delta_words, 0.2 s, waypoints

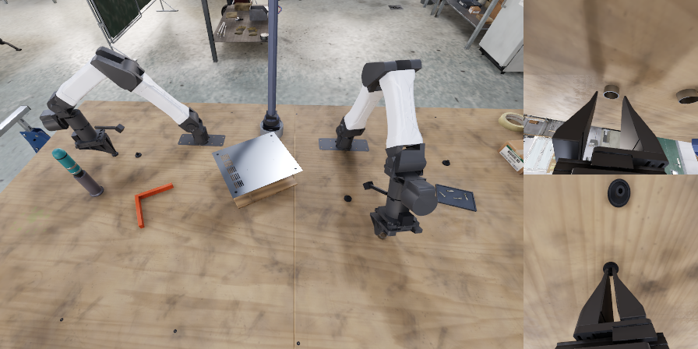R -640 699 699, 2 100 -3, 21 -3 -98, 7. L 345 695 325, 4 88 -47, 100 1 9, 42. Camera 719, -3 78 62, 100 4 0

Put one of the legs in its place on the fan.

R right 0 tipaway 0 close 5 L down 6 near 2 tipaway 0
